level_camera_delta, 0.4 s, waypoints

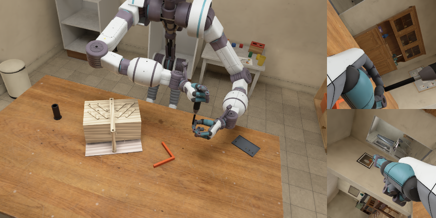R 302 711 932, 94 -10 -31, -32 -4 -95, 0, tips 85 117 99, 32 50 83, 7 47 77. L 223 925 941, -99 -10 7, 8 -13 99, 0, tips 24 -50 132, 28 -66 135, 9 -55 83. Base. Camera 1150, 6 65 75, 100 -8 0

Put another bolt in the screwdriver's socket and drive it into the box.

R498494500500499501500t499501500i500502497m500503497 L500499500501500497500t501498499i501503499m500501500 B500500500
